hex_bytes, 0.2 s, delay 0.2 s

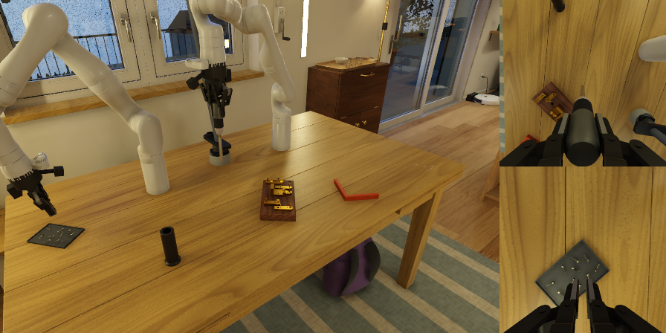R -647 561 795, 16 98 12, 57 1 -82, 9. L -113 311 958, 0 100 0, -70 0 72, 31. Camera 687, -1 48 88, 100 3 0

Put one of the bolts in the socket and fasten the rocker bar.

7157A28687FA74F807E2F800800800800800800FFF
